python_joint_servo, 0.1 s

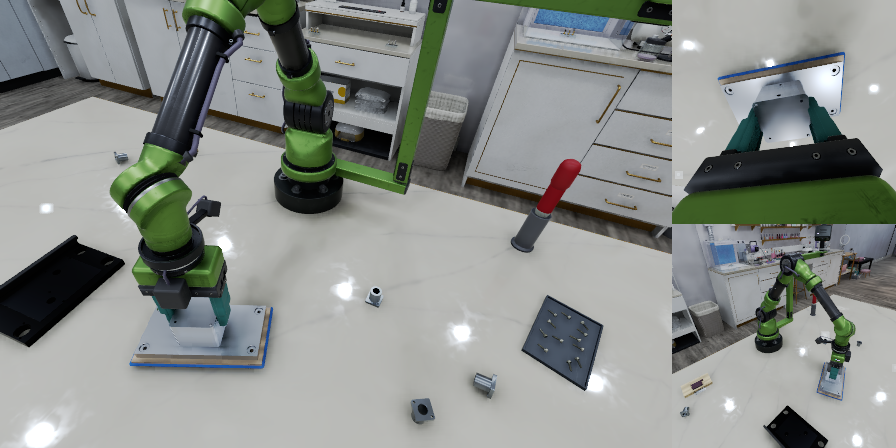R joints -5 29 -2 103 -14 56 -35, 422 27 68, 0 0 -100, -39 92 0, 61. Camera 607 294 500, -70 -25 -67, -38 92 6
arm.servo_j([-0.092, 0.507, -0.033, 1.798, -0.239, 0.977, -0.614])
arm.gripper.move(0.061)

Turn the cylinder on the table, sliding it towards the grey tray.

arm.servo_j([-0.071, 0.482, 0.002, 1.828, -0.261, 0.971, -0.735])
arm.gripper.move(0.051)
